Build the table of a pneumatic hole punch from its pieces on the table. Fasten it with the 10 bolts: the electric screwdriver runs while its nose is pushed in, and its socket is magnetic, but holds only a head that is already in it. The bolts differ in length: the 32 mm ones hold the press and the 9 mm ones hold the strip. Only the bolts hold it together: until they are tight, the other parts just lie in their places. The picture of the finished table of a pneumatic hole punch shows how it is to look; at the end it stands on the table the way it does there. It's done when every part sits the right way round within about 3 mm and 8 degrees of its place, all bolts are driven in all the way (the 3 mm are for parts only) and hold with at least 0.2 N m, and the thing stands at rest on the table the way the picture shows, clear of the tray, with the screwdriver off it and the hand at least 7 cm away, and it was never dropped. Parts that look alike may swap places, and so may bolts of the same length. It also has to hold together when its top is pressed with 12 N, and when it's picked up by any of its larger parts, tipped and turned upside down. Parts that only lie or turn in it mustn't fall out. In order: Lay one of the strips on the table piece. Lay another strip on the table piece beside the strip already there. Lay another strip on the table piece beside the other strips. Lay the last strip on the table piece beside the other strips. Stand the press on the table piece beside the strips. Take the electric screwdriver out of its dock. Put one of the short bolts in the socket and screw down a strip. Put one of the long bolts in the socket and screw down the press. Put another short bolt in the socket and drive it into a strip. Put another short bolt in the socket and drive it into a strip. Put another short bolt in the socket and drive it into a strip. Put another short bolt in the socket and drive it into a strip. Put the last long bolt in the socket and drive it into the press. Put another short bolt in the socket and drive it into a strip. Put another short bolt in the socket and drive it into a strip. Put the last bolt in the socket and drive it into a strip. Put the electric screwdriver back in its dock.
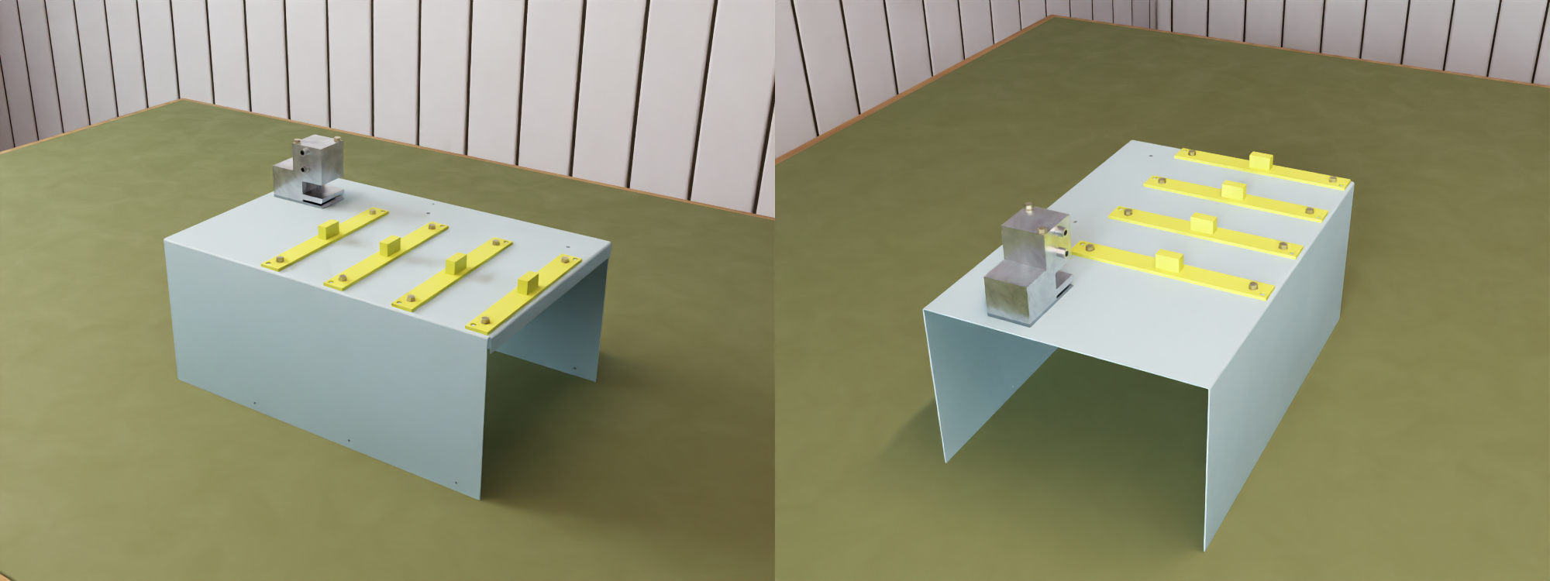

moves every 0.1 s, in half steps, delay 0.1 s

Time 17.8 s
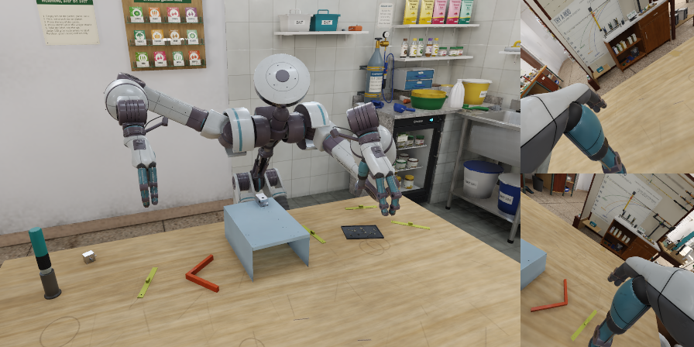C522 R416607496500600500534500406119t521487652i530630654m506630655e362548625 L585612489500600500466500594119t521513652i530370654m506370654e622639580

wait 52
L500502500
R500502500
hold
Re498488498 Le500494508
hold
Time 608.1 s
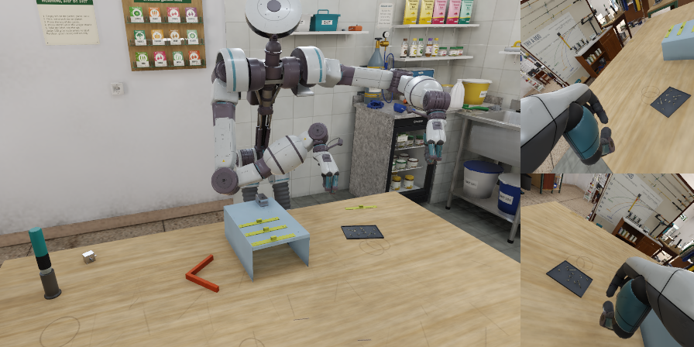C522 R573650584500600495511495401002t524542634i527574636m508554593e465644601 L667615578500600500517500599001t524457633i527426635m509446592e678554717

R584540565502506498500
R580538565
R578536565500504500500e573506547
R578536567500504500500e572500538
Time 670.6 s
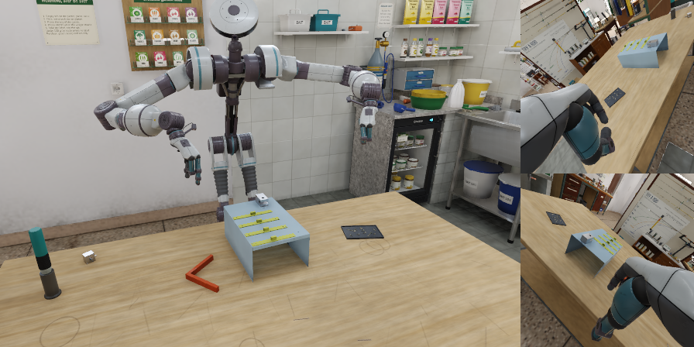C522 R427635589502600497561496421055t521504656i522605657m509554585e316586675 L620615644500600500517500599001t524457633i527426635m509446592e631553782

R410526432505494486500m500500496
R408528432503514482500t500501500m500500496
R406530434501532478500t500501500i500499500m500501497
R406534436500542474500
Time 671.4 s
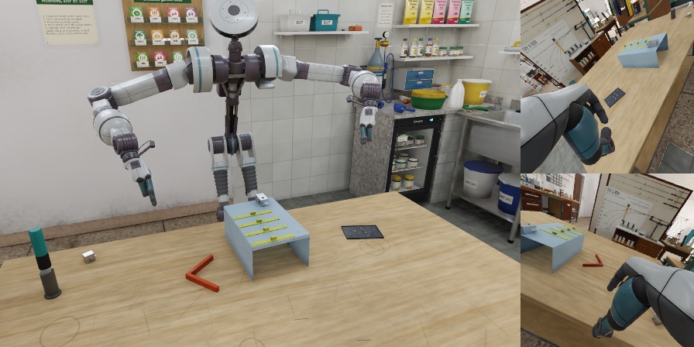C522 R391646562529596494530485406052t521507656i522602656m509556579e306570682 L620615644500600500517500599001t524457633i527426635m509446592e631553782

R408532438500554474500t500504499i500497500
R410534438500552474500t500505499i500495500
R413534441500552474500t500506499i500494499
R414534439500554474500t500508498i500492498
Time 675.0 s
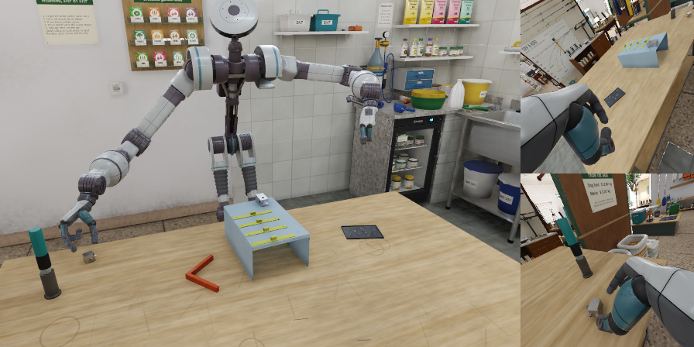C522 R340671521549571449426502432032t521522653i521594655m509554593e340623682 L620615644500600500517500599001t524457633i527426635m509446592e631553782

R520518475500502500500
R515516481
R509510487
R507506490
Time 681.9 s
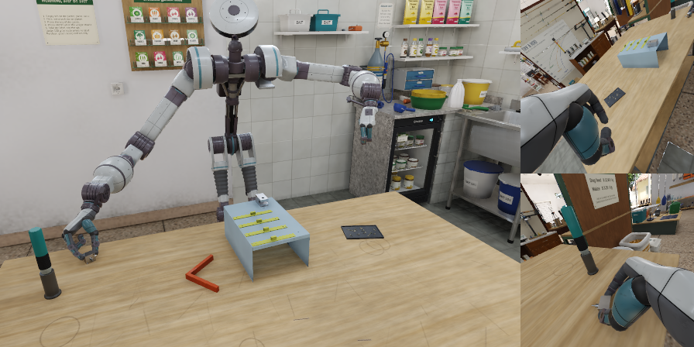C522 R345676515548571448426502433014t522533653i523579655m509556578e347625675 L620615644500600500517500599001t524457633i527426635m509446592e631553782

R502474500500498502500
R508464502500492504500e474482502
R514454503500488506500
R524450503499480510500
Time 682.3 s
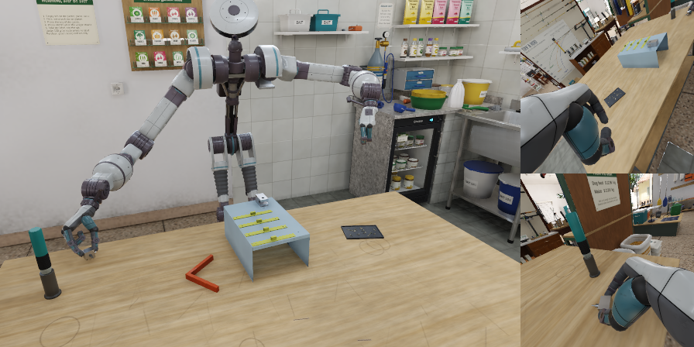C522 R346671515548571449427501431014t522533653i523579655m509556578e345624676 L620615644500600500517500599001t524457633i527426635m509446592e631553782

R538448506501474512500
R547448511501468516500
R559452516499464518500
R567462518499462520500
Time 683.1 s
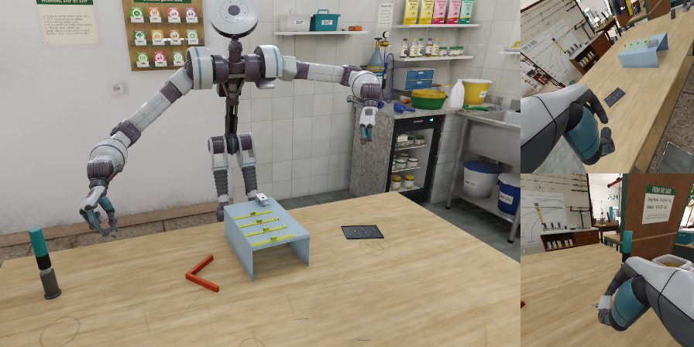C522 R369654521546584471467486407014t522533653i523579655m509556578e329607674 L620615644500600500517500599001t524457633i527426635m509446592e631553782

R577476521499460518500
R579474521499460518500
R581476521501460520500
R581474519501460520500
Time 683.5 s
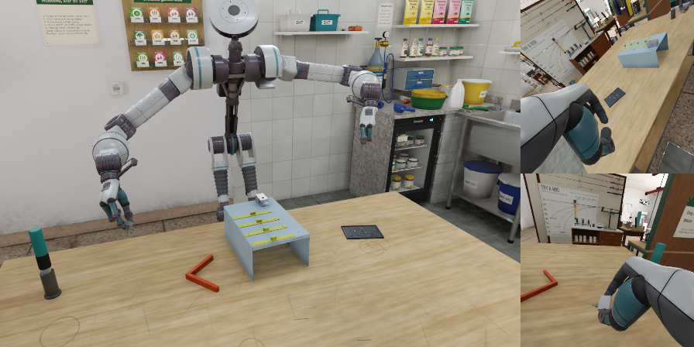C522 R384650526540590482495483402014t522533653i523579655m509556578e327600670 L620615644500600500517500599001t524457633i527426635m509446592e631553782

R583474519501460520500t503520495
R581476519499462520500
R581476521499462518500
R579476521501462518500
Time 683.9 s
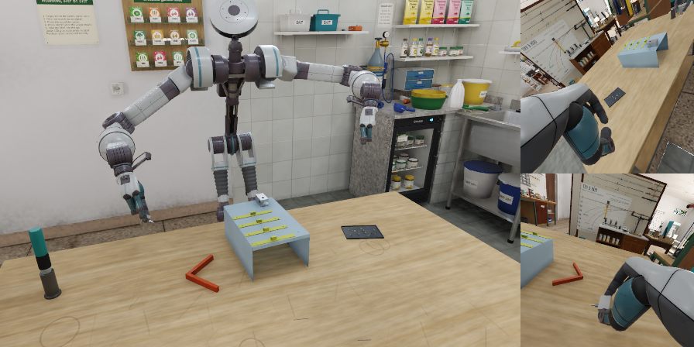C522 R398646530531594490520483404014t522533653i523579655m509556578e328598665 L620615644500600500517500599001t524457633i527426635m509446592e631553782

R579474519501460520500
R579472521501460520500
R581474523501462520500
R581476525499462520500
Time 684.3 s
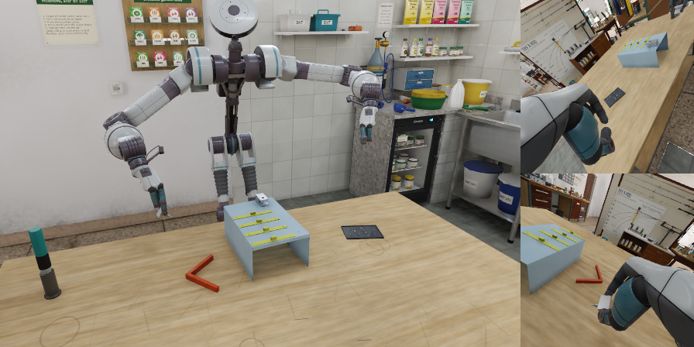C522 R413641534519598497547488413014t522533653i523579655m509556578e333596657 L620615644500600500517500599001t524457633i527426635m509446592e631553782

R583476525499462520500
R579476523497462518500
R581474523493464516500
R579476525487464511500
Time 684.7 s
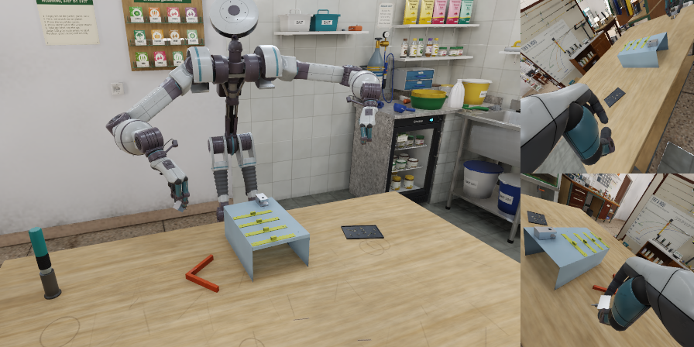C522 R429637539506600498570495429014t522533653i523579655m509556578e340596649 L620615644500600500517500599001t524457633i527426635m509446592e631553782

R581474527483466509500t502520495
R579476527478466505500
R577478527476466503500
R575484527474466500500
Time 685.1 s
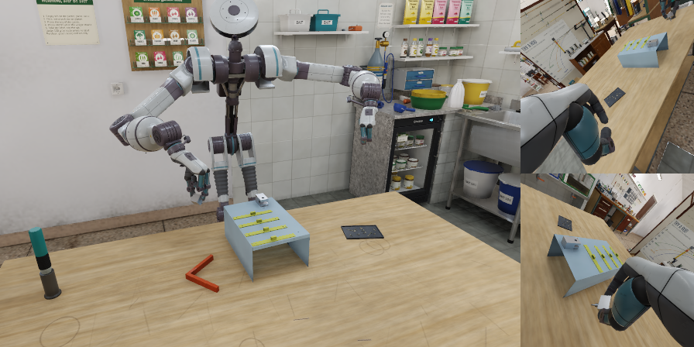C522 R445632544500599487585493448014t522533653i523579655m509556578e346597644 L620615644500600500517500599001t524457633i527426635m509446592e631553782

R575484527474466500500
R575486525474468500500
R577486525472468500500e519508491
R579490527472466500500
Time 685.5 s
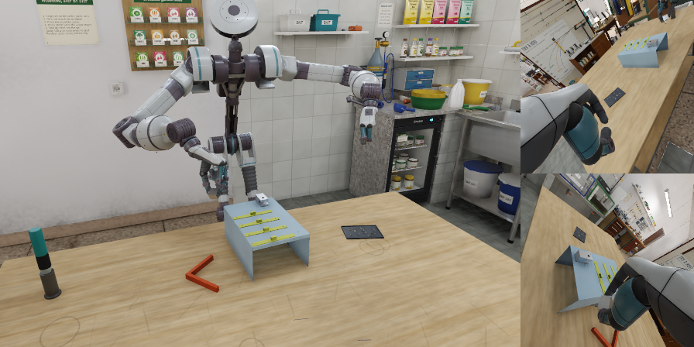C522 R460628549504595470595487471014t522533653i523579655m509556578e350599643 L620615644500600500517500599001t524457633i527426635m509446592e631553782

R576488529472466502500
R576488529474466500500
R576486529474466500500
R575490525474466500500
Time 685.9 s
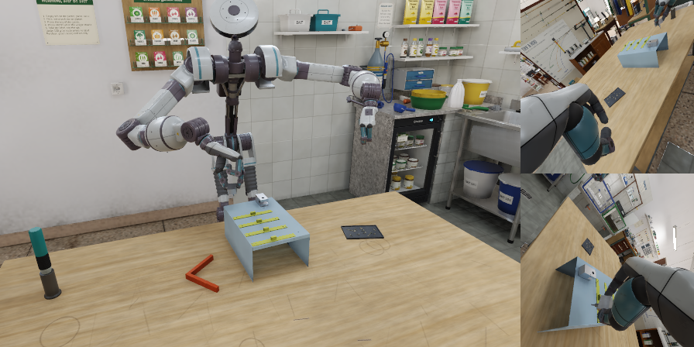C522 R476626553512588453599485497014t522533653i523579655m509556578e354601641 L620615644500600500517500599001t524457633i527426635m509446592e631553782

R575490523472468500500
R571492522474470500500
R563496520476472501500t501520494
R551504517482476501500
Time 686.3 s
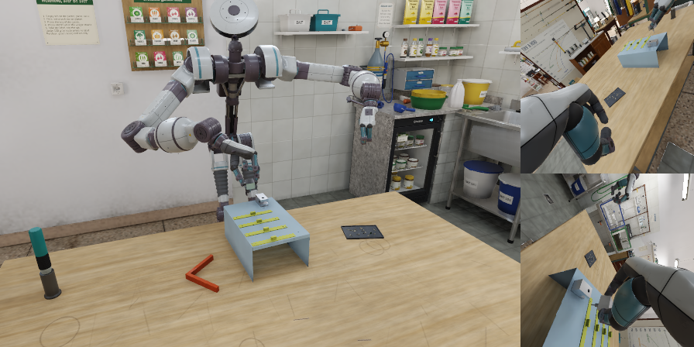C522 R492623558523578442597487522014t522533653i523579655m509556578e360604639 L620615644500600500517500599001t524457633i527426635m509446592e631553782

R539512514486480501500
R525518510490488499500
R516522507494494500500
R506520504
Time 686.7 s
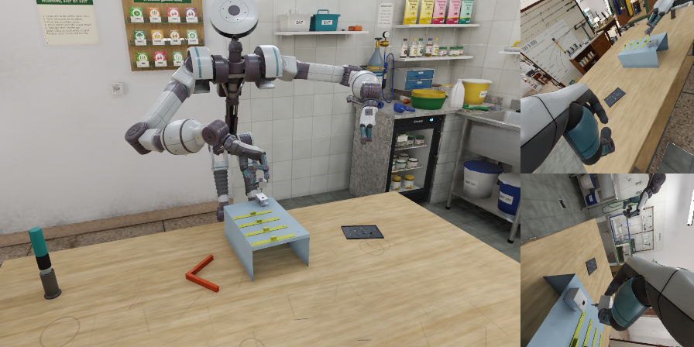C522 R501625560531571437593491536014t522533653i523579655m509556578e365605638 L620615644500600500517500599001t524457633i527426635m509446592e631553782

R502514502500498500500
hold
R498504500
hold
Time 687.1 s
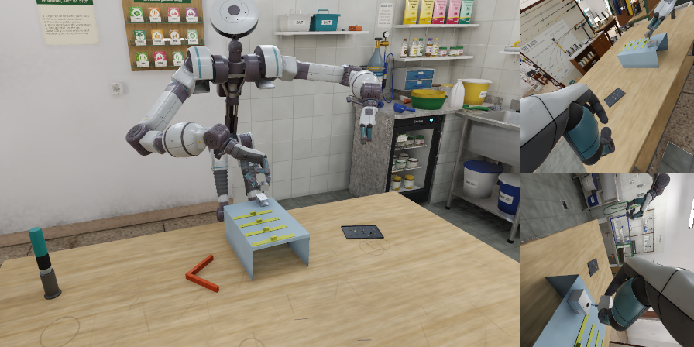C522 R501628561532571437592492538014t522533653i523579655m509556578e365606638 L620615644500600500517500599001t524457633i527426635m509446592e631553782

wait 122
Rt502520495
hold
hold
hold
hold
hold
hold
hold
hold
hold
hold
hold
hold
hold
hold
hold
hold
hold
hold
hold
hold
hold
hold
hold
hold
hold
hold
hold
hold
hold
hold
hold
hold
hold
hold
hold
hold
hold
hold
hold
hold
hold
hold
hold
hold
hold
hold
hold
hold
hold
hold
hold
hold
hold
hold
hold
hold
hold
hold
hold
hold
hold
hold
hold
hold
hold
hold
hold
hold
hold
hold
hold
hold
hold
hold
hold
hold
hold
hold
hold
hold
hold
hold
hold
hold
hold
hold
hold
hold
hold
hold
hold
hold
hold
hold
hold
hold
hold
hold
hold
hold
hold
hold
hold
hold
hold
hold
hold
R500500500
R500504502498500500500
R500508502496500500500
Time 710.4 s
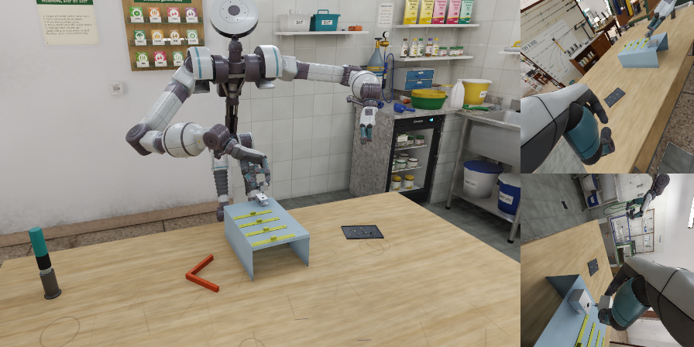C522 R501628561532571437592491538014t522533653i523579655m509556578e365606638 L620615644500600500517500599001t524457633i527426635m509446592e631553782

R500512502494500500500
R500514502494500500500
R500518502
R500518500
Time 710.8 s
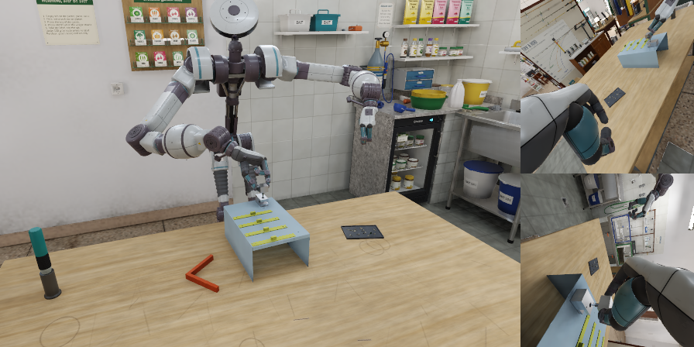C522 R501631561532569435592493538014t522533653i523579655m509556578e364608640 L620615644500600500517500599001t524457633i527426635m509446592e631553782

R502516500
R502514500
R500512500
R498508500
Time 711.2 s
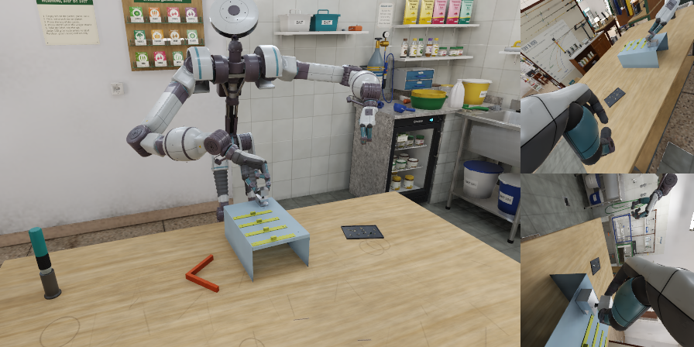C522 R502634561532568434592493538014t522533653i523579655m509556578e365609640 L620615644500600500517500599001t524457633i527426635m509446592e631553782

R500504502
R500502502
hold
hold
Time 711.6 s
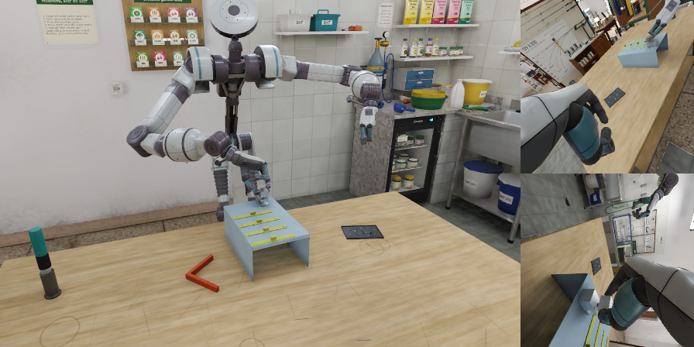C522 R501635561532568434592493538014t522533653i523579655m509556578e365609641 L620615644500600500517500599001t524457633i527426635m509446592e631553782

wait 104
Rt501520494
hold
R500500500500498500500
R498502498502496500500
R498502498502494500500
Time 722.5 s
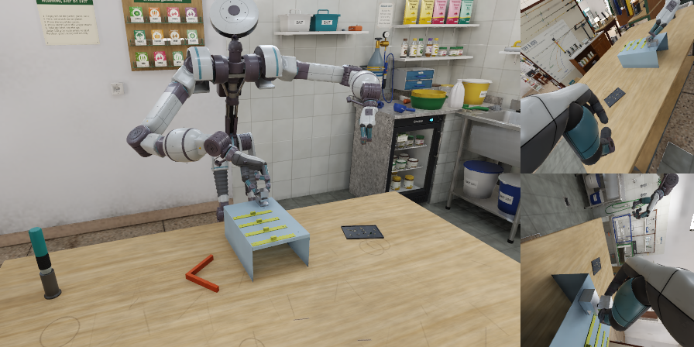C522 R501635561533568435592493538014t521533653i523579655m509556578e364609641 L620615644500600500517500599001t524457633i527426635m509446592e631553782

R500502500
R502502502
R500500500
R498500500
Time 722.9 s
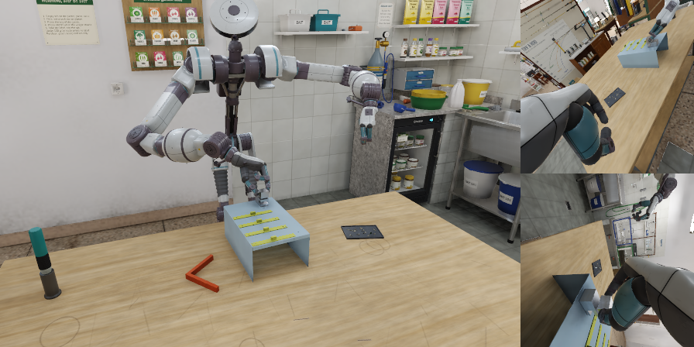C522 R501636561534569436591492541014t521533653i523579655m509556578e364608640 L620615644500600500517500599001t524457633i527426635m509446592e631553782

R496500500
R496500502
hold
R502498502
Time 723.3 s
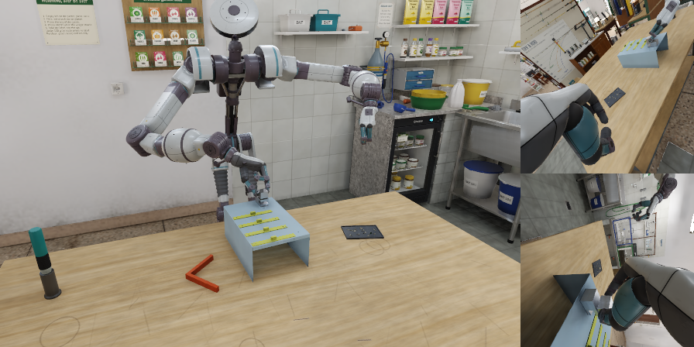C522 R501636561534569436591492541014t521533653i523579655m509556578e364608640 L620615644500600500517500599001t524457633i527426635m509446592e631553782

R504500502
R504500502t502520494
R500500500
R498500498
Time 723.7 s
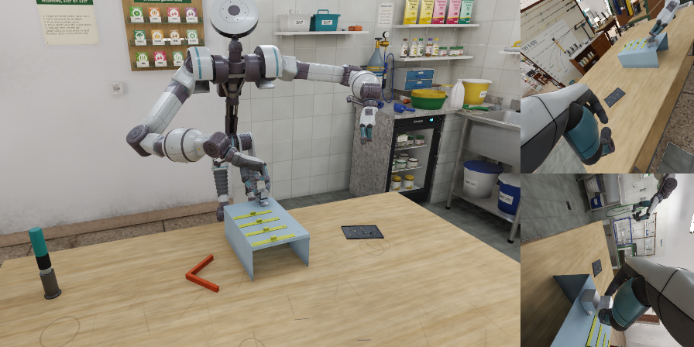C522 R501636561534569436591492541014t521533653i523579655m509556578e364608640 L620615644500600500517500599001t524457633i527426635m509446592e631553782

R496500498
R496500498
R498498498
R502500500
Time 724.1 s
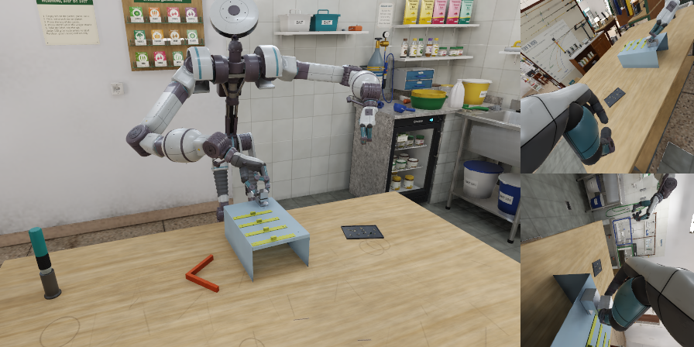C522 R501636561534569436591492541014t521533653i523579655m509556578e364608640 L620615644500600500517500599001t524457633i527426635m509446592e631553782

R504500500t502520495
R504500500
hold
R498500498
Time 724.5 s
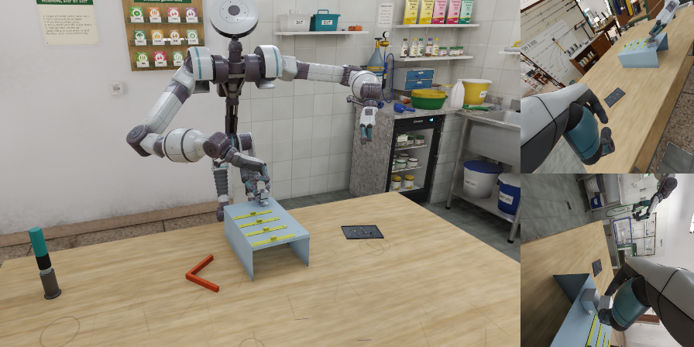C522 R501636561534569436591492541014t521533653i523579655m509556578e365608640 L620615644500600500517500599001t524457633i527426635m509446592e631553782

R496500500
R496500500
R500500500
R502500500
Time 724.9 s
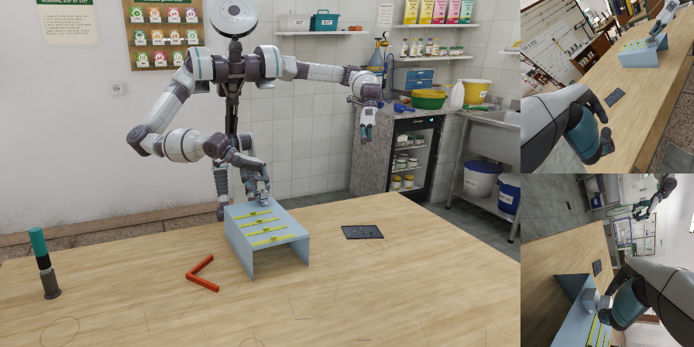C522 R501636561534569436591492541014t522533653i523579655m509556578e364608640 L620615644500600500517500599001t524457633i527426635m509446592e631553782

R504502500
hold
hold
R498498500
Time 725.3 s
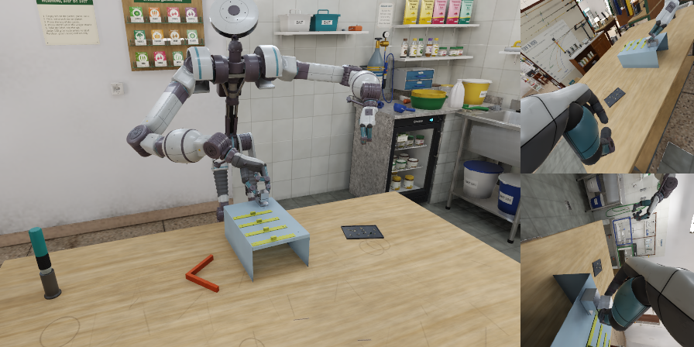C522 R502637561534569436591492541014t522533653i523579655m509556578e365609640 L620615644500600500517500599001t524457633i527426635m509446592e631553782

R496498500
hold
hold
R500500502
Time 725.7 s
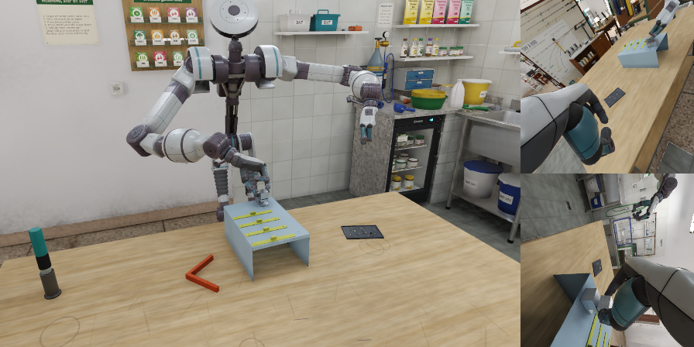C522 R501636561534569436591492541014t522533653i523579655m509556578e364608640 L620615644500600500517500599001t524457633i527426635m509446592e631553782

hold
hold
R500500500
hold
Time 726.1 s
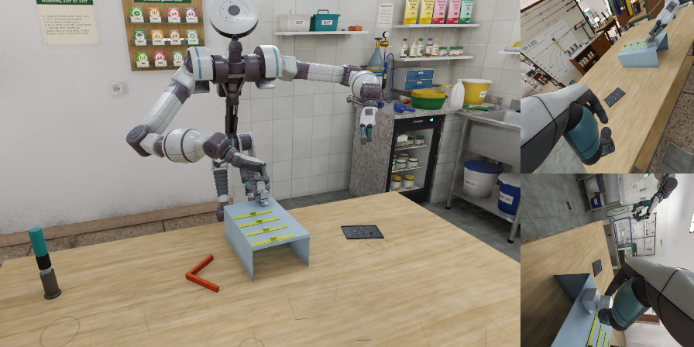C522 R501636561534569436591492541014t522533653i523579655m509556578e364609640 L620615644500600500517500599001t524457633i527426635m509446592e631553782

hold
hold
hold
hold
hold
hold
hold
hold
hold
hold
hold
hold
hold
hold
hold
hold
hold
hold
hold
hold
hold
hold
hold
Rt502520494
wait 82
R500500500
R500502500
R500504500
R500504502
R500504500
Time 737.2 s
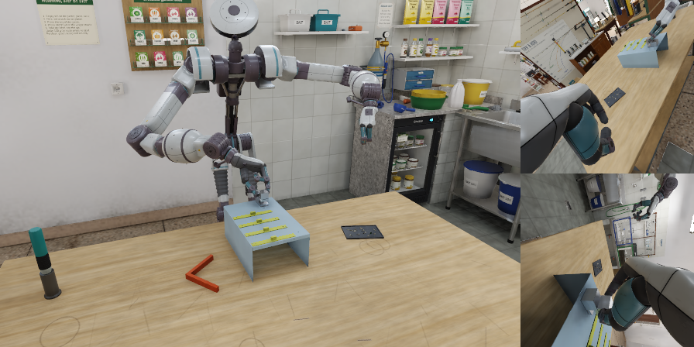C522 R501637561534569436591492541014t522533653i523579655m509556578e364609640 L620615644500600500517500599001t524457633i527426635m509446592e631553782

R500504500
R500504500
hold
R500500500t503520495
hold
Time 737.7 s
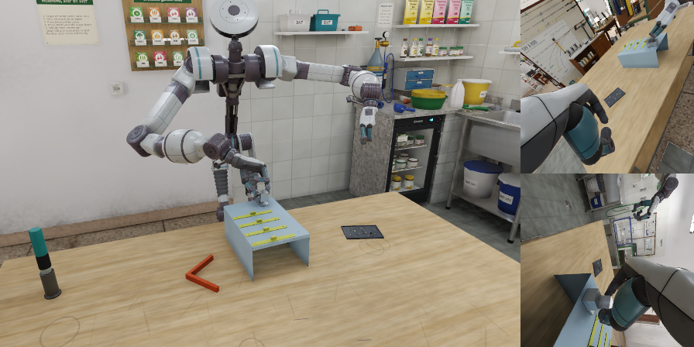C522 R501637561534569436591492541014t522533653i523579655m509556578e365609641 L620615644500600500517500599001t524457633i527426635m509446592e631553782

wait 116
Rt503520495
hold
hold
hold
hold
hold
hold
hold
hold
hold
hold
hold
hold
hold
hold
hold
hold
hold
hold
hold
hold
hold
hold
hold
hold
hold
hold
hold
hold
hold
hold
hold
hold
hold
hold
hold
hold
hold
hold
hold
hold
hold
hold
hold
hold
hold
hold
hold
hold
hold
hold
hold
hold
hold
hold
hold
hold
hold
hold
hold
hold
hold
hold
hold
hold
hold
hold
hold
hold
hold
Rt502516496i502485496
Rt501506499i501494499
Rt500499500i500501500
hold
Rt500499500
Ri500500499
Rt501498500i500502500
Rt500494500i499508500m500499504
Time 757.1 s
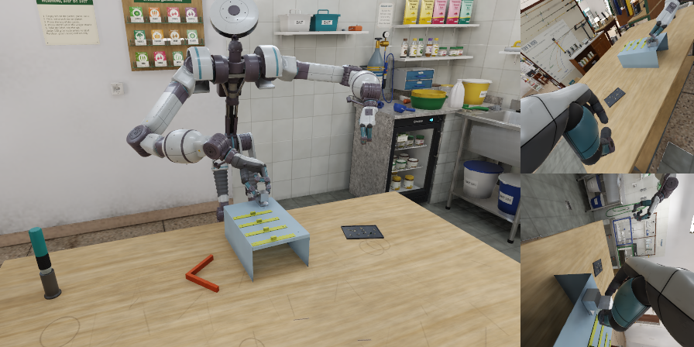C522 R501637561534569436591492541018t521531653i523582654m509556578e364609640 L620615644500600500517500599001t524457633i527426635m509446592e631553782

Rt500490500i498511500m500499507
Rt500493500m500500507
Rt500497500m500500508
Ri500501500m500500507
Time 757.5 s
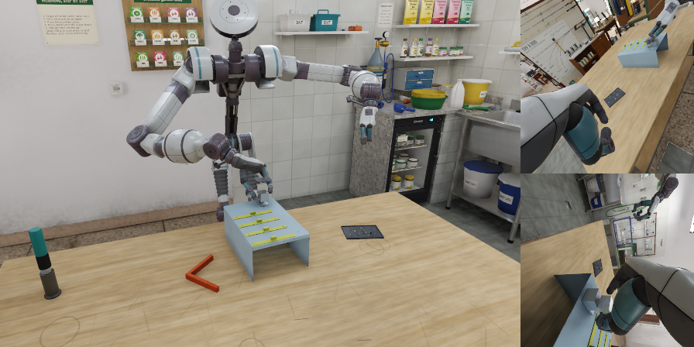C522 R501637561534569436591492541031t522522653i522593654m509555586e364609640 L620615644500600500517500599001t524457633i527426635m509446592e631553782

Rm500499505
Rm500499503
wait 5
R500498502
R498496504
